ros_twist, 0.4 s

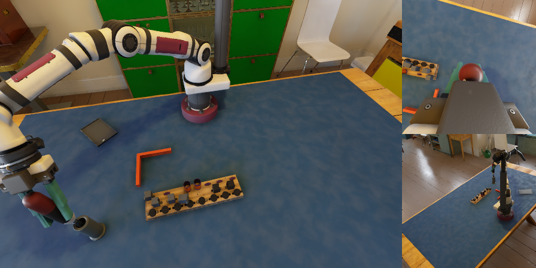R 474 -396 193, 48 8 -87, 17 -99 0, 30. Camera 654 -95 614, -63 9 -77, 18 98 -3

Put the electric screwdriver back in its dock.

twist: {linear: {x: -0.001, y: -0.001, z: -0.068}, angular: {x: 0.00, y: 0.00, z: 0.00}}
gripper: {position: 0.000}
